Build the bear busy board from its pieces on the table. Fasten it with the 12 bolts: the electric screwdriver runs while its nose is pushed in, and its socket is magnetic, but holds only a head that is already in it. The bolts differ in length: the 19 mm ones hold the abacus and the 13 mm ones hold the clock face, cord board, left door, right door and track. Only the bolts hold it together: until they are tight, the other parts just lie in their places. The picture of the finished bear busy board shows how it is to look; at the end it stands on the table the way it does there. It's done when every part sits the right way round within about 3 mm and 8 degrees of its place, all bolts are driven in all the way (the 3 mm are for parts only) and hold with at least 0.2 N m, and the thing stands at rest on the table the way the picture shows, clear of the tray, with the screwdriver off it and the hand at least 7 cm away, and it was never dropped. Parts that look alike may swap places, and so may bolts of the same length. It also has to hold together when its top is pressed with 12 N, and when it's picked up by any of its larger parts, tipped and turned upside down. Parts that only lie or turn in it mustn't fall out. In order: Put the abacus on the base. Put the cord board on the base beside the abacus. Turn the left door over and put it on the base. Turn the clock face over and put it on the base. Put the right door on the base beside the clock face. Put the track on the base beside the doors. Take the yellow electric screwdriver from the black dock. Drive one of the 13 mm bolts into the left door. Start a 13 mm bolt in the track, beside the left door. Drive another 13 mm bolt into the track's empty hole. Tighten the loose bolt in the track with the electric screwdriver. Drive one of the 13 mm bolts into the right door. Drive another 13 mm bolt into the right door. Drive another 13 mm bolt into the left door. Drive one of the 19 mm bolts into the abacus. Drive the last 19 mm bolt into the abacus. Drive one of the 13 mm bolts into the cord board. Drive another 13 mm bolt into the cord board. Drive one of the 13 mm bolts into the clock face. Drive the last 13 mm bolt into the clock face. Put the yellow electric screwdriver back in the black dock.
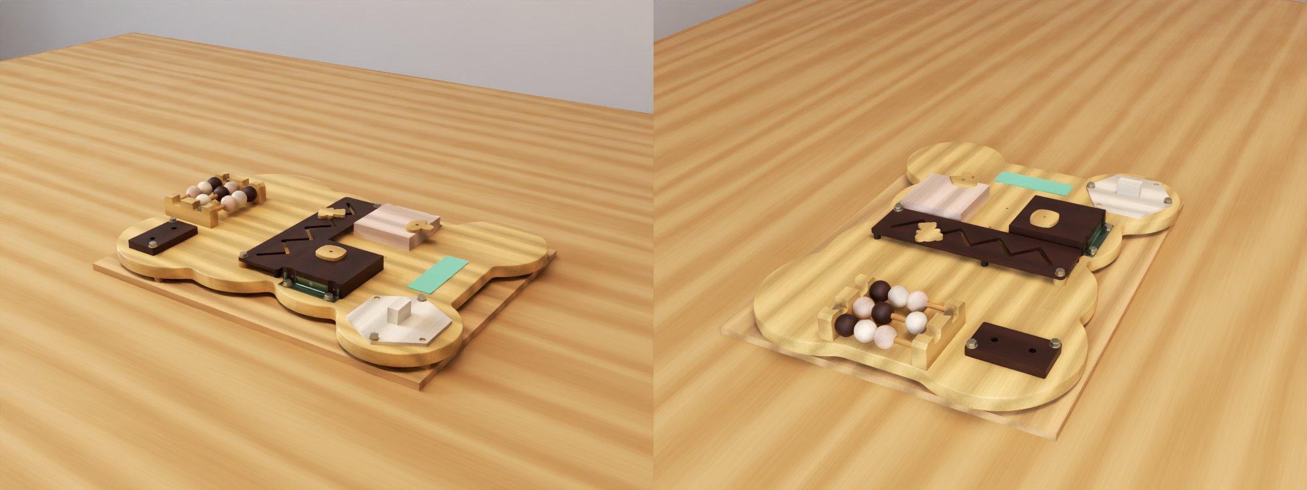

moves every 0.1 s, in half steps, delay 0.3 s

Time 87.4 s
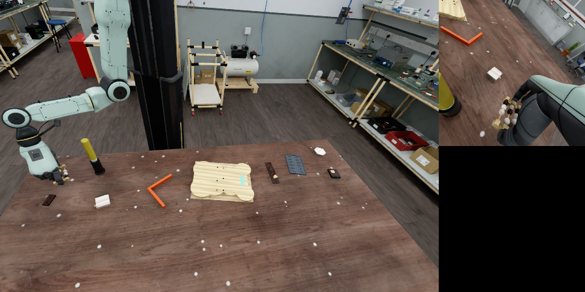C542 R346680382484597520561525425046t521512649i520600650m508554576r486552567e393614450

R564500508504464495500
R575504516503464494500
R580506517502464495500
R581506519501464493500
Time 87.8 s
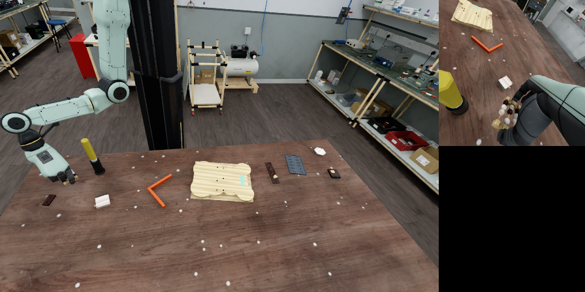C542 R356678381480596519580527446046t521511649i520599650m508554576r486552567e395614449

R579506518502466492500
R578506517502466492500
R578508517502464492500
R578508517502464492500
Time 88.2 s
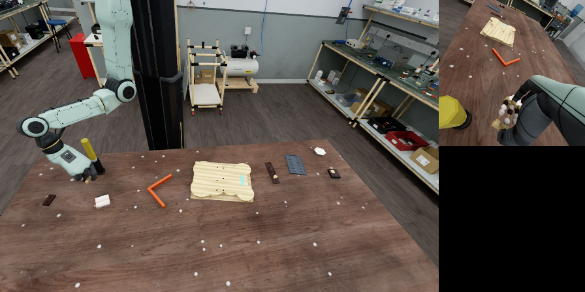C542 R374680385479597515593524471046t521511649i520599650m508554576r486552567e400615454

R579508516501464493500
R578508514501464493500
R576508513503464494500
R575508516502464492500
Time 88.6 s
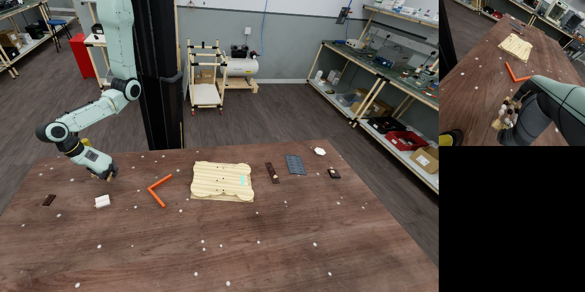C542 R391681388480597511598520499046t520511649i520599650m508554576r486552567e404616458

R577508515502464492500t500514499
R579508516502464492500
R579506516502466492500
R578504517502466492500
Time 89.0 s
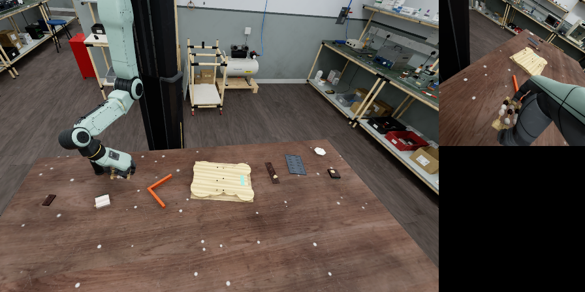C542 R409683392481598506595516527046t520511649i520599650m508554576r486552567e406616459

R578504517502464492500
R579504518502464492500
R578506517502464492500
R579508516502464492500
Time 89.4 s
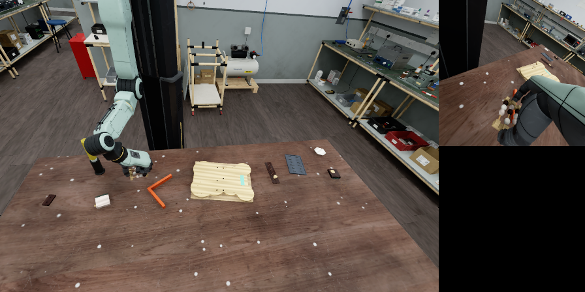C542 R426684395484599503584512553046t520512649i520599650m508554576r486552567e407616457

R578508514501464490500
R578506514501466490500
R577508515502466492500
R579508516502464492500
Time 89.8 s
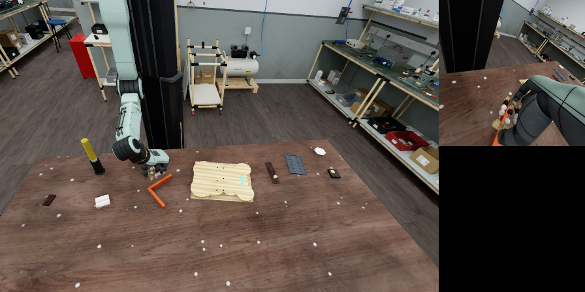C542 R444686399488599501566507575046t520512649i520600650m508554576r486552567e411615453

R579504516502464492500
R579502516502464492500
R578504514502464492500
R578506514501466493500
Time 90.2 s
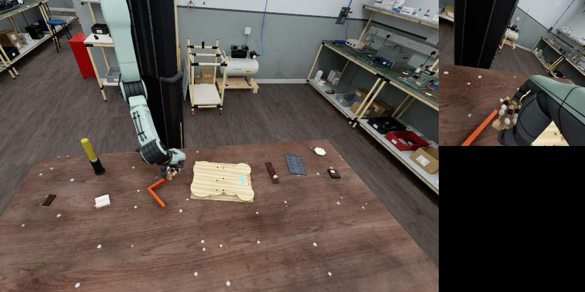C542 R462688402493600499542504590046t520512649i520599650m508554576r486552567e418614446

R576506513501466493500
R568508511503470494500t500511500i501489500
R547520506503480496500t500509500i501491500
R524532503501490497500t500508500i501492500
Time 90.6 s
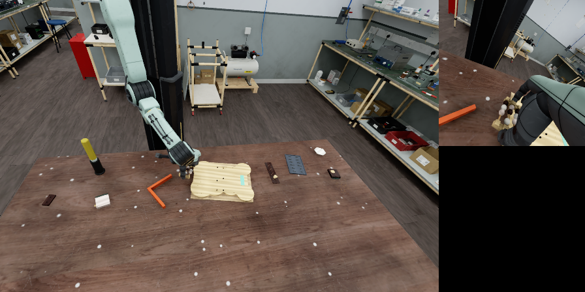C542 R479689406498600499516502599046t520512649i520599650m508554576r486552567e430610438

R510536501501496497500
R503530501t500510499i500490499
R498516501
Rt500511500
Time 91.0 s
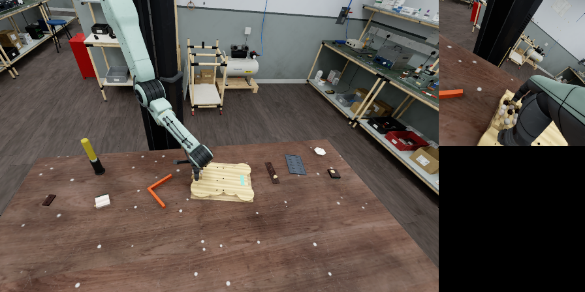C542 R488695407500600500502500600047t520511649i520600650m508554576r486552567e438606433

Rt500509500i501492500
R500500500t500508500i501493500
hold
Rm500500501
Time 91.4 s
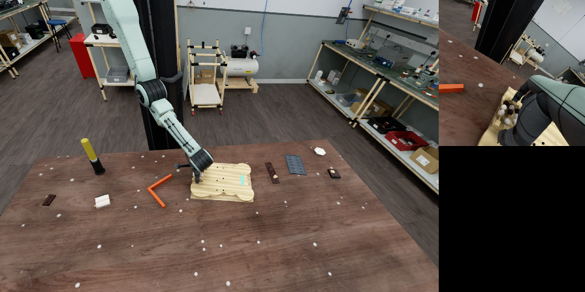C542 R489698407500600500502500600047t520511649i519599650m508554576r486552567e438606432

hold
hold
hold
Rm500500499
hold
Rt501508500
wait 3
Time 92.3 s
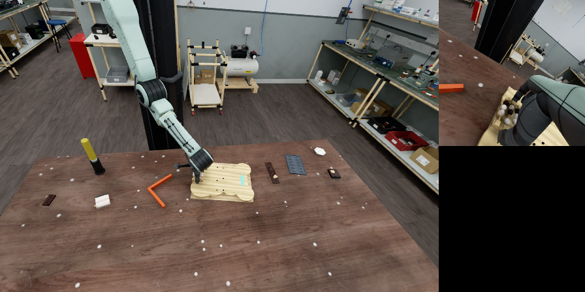C542 R489698407500600500502500600047t519511649i520600650m508554576r486552567e438606432

Rt500509500i500492500
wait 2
Ri501490500
Rt500510500i501489500
R501502502
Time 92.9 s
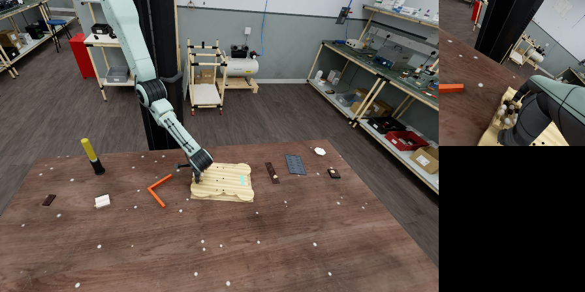C542 R489698407500600500502500600046t520511649i519600650m508554575r486552567e438606432

R502508504i501490499
R504510503502500499500
R503506501
R500504500i501491500
R503502501
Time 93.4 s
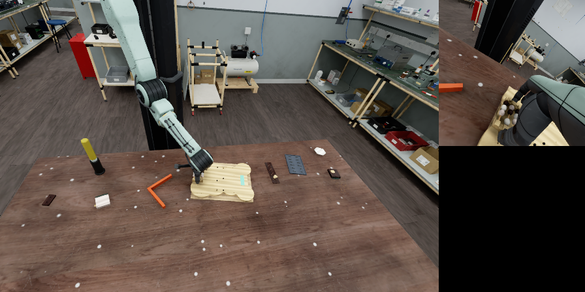C542 R489700408501600501502499600047t519511649i519599650m508554575r486552567e439605432

R504500500t501510499
R503500501
R501500502
R499500503t500509500
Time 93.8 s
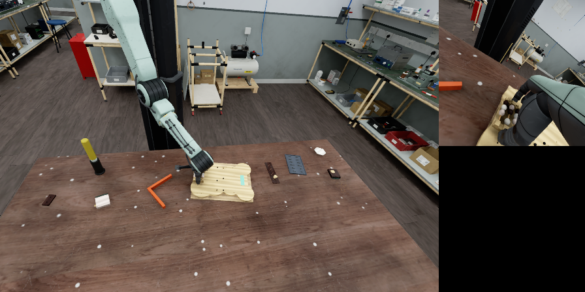C542 R490700408501600501502499600046t519512649i519600650m508554575r486552567e440604431

R497500504t500509500i501491500
R496500502t500508500i501492500
R497500499t500509500
R498502496t501510500i501491500
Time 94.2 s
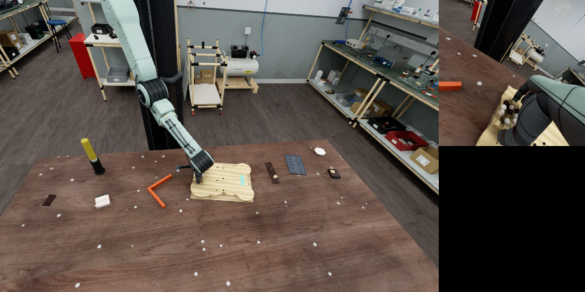C542 R490700408501600501502499600047t520511649i519599650m508554575r486552567e440605432

hold
R501500497
hold
R504500500
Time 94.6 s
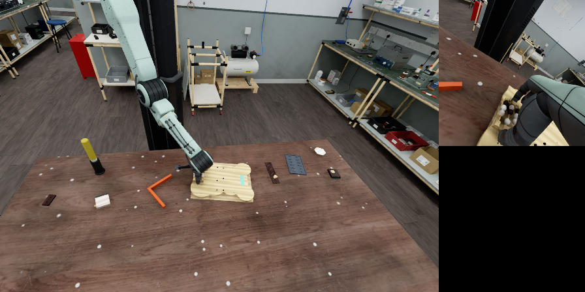C542 R489700408501600501502499600046t519512649i520600650m508554575r486552567e440605431

hold
R501500502i500490499
hold
hold
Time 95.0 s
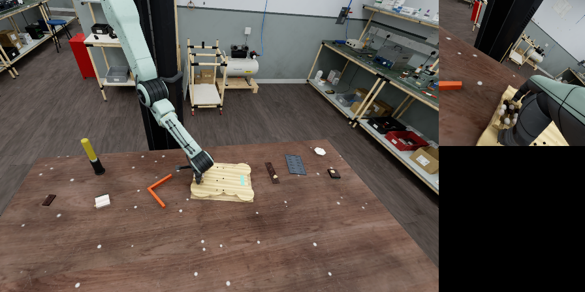C542 R490700408501600501502499600046t520512649i520600650m508554575r486552567e440604431

R500500500
Ri501491500
hold
hold
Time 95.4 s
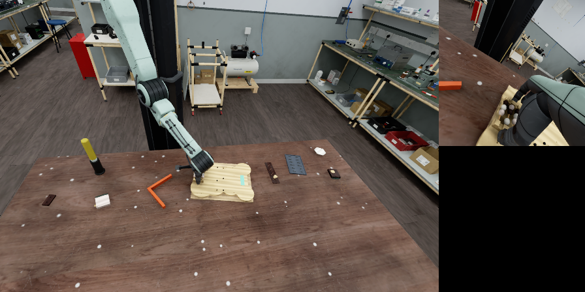C542 R490700408501600501502499600046t520511649i519600650m508554575r486552567e440604431

hold
hold
hold
hold
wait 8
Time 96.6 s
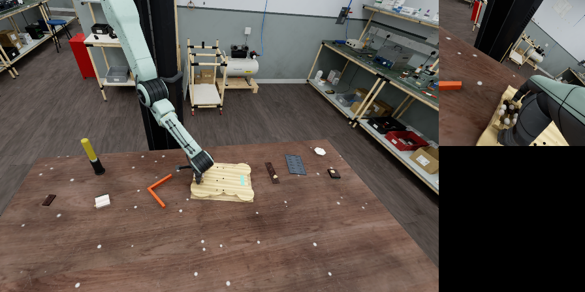C542 R490700408501600501502499600047t520511649i520600650m508554575r486552567e440604431

Rt499509500
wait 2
Rt500507500i500494500
R500498500t500502500i500498500
Rt500499500i500501500
hold
Rt500499500i500501500
Rt500499500i500501500
Rt500496500i500503500
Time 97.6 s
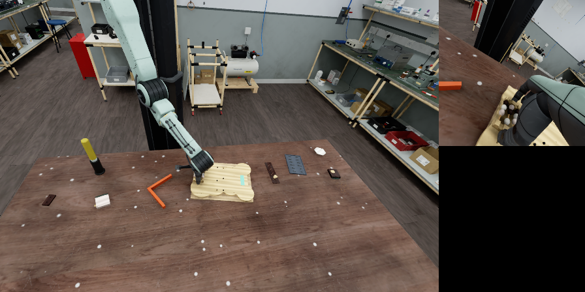C542 R490700408501600501502499600049t520510649i520601650m508554575r486552567e440605431

Rt500495500i500506500m500499505r500498504
Ri500505500m500499507r500497507
Rm500500507r500498509
Rm500500507r500499507
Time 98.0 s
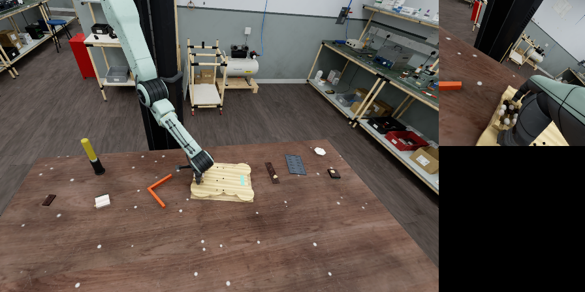C542 R490700408501600501502499600052t520507649i520604650m508554576r486551567e440604431

Rm500499506r500500505
Rm500499505
Rr500500502
Rm500500502
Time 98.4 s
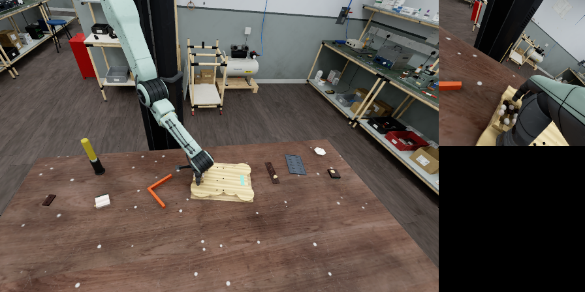C542 R490700408501600501502499600057t520504649i520607650m508553585r486548577e440604431

hold
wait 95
R500490500
R500478500
R500464500
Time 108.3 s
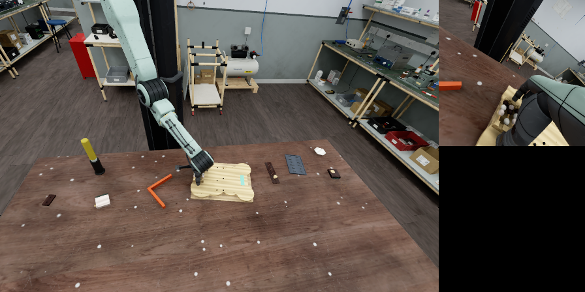C542 R490700408501600501502499600056t520504649i520607650m508552590r486548580e440604431

R498452501
R497456499
R499468498
R502482499
